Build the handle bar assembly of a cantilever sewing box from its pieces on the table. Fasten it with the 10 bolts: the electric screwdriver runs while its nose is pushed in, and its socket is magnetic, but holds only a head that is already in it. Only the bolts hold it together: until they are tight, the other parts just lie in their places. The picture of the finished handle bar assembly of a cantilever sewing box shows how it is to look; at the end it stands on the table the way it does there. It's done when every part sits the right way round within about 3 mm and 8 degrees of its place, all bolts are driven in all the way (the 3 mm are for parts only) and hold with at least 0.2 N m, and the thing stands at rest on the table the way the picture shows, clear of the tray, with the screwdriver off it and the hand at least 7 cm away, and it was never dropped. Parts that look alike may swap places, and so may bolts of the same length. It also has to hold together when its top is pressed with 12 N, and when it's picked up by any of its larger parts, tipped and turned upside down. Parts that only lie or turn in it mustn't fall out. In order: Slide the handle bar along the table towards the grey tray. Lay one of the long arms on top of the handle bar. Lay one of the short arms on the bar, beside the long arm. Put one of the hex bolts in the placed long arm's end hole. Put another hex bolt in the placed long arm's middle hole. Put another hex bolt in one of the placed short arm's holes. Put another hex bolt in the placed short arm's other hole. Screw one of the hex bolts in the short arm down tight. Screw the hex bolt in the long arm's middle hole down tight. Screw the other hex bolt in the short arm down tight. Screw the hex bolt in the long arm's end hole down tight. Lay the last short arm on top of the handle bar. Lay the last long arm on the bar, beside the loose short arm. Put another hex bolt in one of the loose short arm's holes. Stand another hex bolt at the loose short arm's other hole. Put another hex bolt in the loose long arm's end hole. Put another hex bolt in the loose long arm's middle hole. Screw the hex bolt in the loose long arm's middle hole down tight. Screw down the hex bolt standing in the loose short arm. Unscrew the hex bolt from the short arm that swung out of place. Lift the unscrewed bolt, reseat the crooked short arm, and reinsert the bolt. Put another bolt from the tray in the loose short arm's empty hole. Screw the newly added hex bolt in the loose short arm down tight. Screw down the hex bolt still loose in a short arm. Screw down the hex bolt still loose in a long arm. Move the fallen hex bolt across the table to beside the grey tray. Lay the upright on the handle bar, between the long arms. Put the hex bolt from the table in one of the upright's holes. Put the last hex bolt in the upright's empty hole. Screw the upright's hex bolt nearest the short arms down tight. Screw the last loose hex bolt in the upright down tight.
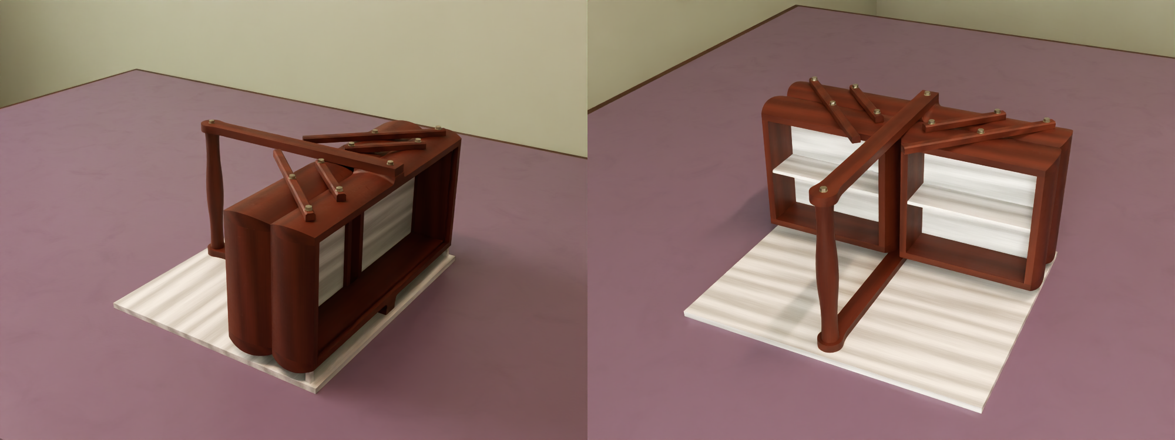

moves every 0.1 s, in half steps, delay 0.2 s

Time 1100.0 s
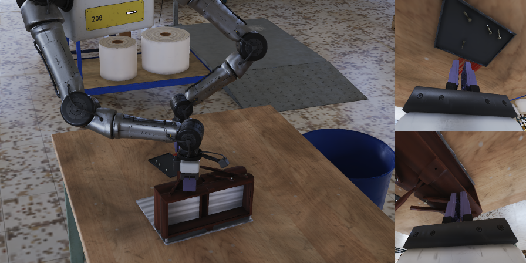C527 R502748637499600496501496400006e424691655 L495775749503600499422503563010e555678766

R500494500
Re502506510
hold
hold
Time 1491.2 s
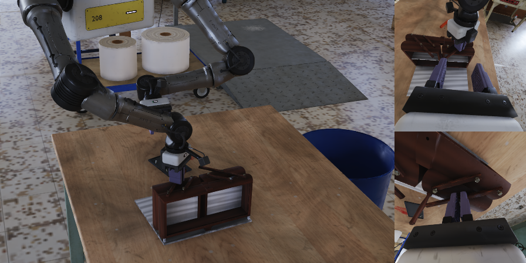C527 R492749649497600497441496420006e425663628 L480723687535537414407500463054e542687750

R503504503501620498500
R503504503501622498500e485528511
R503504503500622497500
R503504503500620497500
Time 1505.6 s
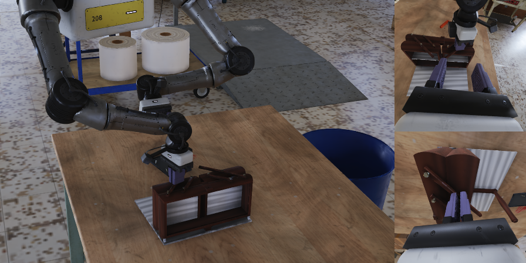C527 R493749652498600504455496589006e417676634 L480723687535537414407500463054e542687750

R504500501500620500500
R503500500500620500500
R503500500500620497500
R503500500500620497500e489530528
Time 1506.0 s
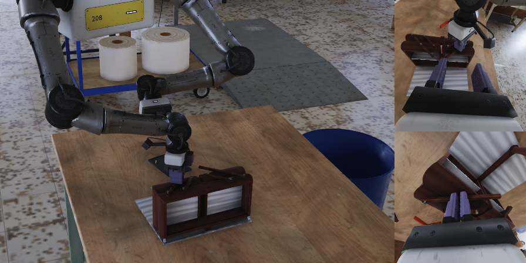C527 R495749651501600503541496591006e415683639 L480723687535537414407500463054e542687750

R503500500498620499500
R503502500500620500500
R502502501501620498500
R502502501498620499500e494532537
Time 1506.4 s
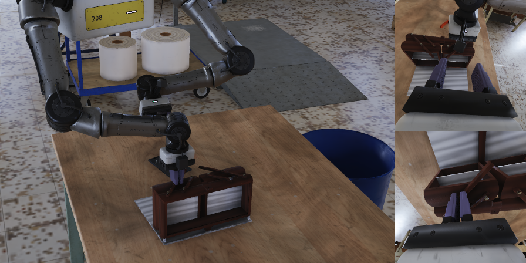C527 R495749649504600500599496513005e413690646 L480723687535537414407500463054e542687750

R502502501500620500500
R502502501501618498500
R502502501500618500500e500528548
R502502501500608500514
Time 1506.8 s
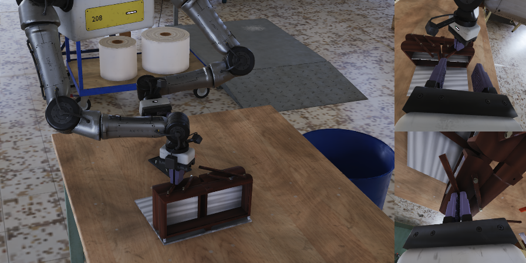C527 R494749648503600497572496431005e412697655 L480722687535537414407500463054e542688750

R502502501500530500505
R502500501500438497500e495484472
R502500501501390498500
R498500499500380500500
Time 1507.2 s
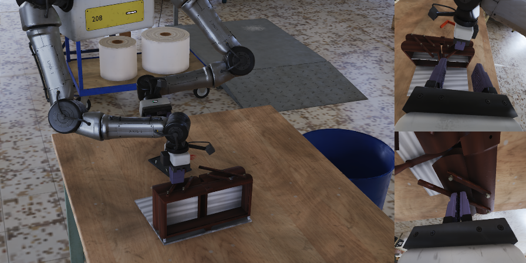C527 R494749648502600496555496417009e412698658 L480722687535537414407500463054e542687750

R498500499500380500500
R498500499500380500500e503466452
R498500499500380500500
R500498500502382501500
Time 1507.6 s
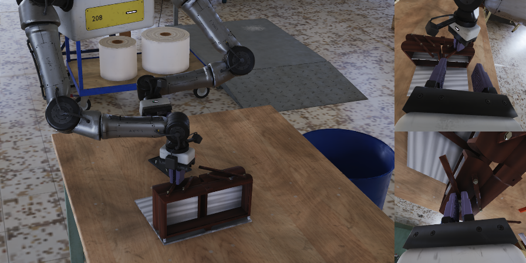C527 R495749649504600499600495491009e412691648 L480723688535537414407500463054e542687750

R500500500502382501500
R500500500500382500500e511466467
R500500500500382500500
R500500500500382500500
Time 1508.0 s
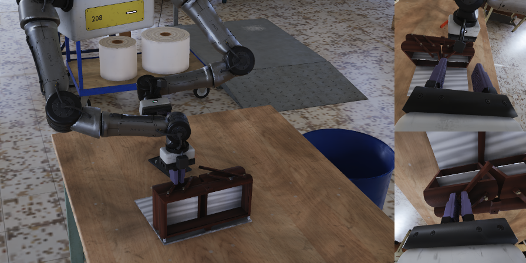C527 R495749650504600502577496564009e414684640 L480722687535537414407500463054e542687750

R500500500500382500500
R501500498500382500500
R501500498502380501500e516464476
R500500500502380501500
